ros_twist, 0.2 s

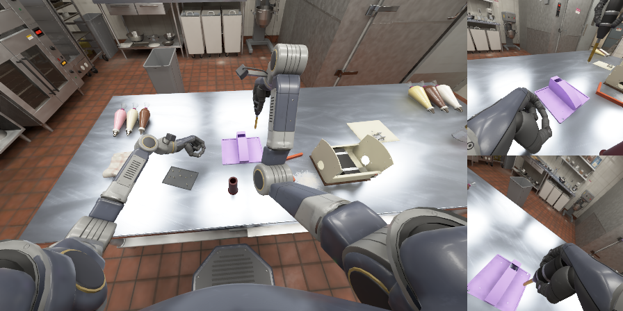R 606 -136 310, 3 3 -100, 100 0 3, 27, tips 15 28 123, 23 69 125, 6 71 125, -10 43 56, -21 42 51. L 549 97 106, -22 -66 -71, -94 33 -1, 0, tips 18 -40 106, 20 -50 107, 7 -44 68, -10 -42 60, -21 -40 55. Base. Camera 108 -4 673, 59 -4 -80, -7 -100 0

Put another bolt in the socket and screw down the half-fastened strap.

right_twist: {linear: {x: -0.007, y: -0.218, z: 0.012}, angular: {x: -0.02, y: 0.01, z: 0.00}}
right_gripper: {position: 0.012}
right_thumb: {thumb_x: 0.000, thumb_y: 0.000, thumb_z: 0.000}
right_index: {index_x: 0.000, index_y: 0.000, index_z: 0.000}
right_middle: {middle_x: 0.000, middle_y: 0.000, middle_z: 0.000}
right_ring: {ring_x: 0.000, ring_y: 0.000, ring_z: 0.000}
right_little: {little_x: 0.000, little_y: 0.000, little_z: 0.000}
left_twist: {linear: {x: -0.036, y: 0.071, z: -0.067}, angular: {x: 0.73, y: -0.39, z: -1.13}}
left_gripper: {position: 0.000}
left_thumb: {thumb_x: 0.000, thumb_y: 0.000, thumb_z: 0.000}
left_index: {index_x: 0.000, index_y: 0.000, index_z: 0.000}
left_middle: {middle_x: 0.000, middle_y: 0.000, middle_z: 0.000}
left_ring: {ring_x: 0.000, ring_y: 0.000, ring_z: 0.000}
left_little: {little_x: 0.000, little_y: 0.000, little_z: 0.000}
cmd_vel: {linear: {x: 0.000, y: 0.000}, angular: {z: 0.00}}
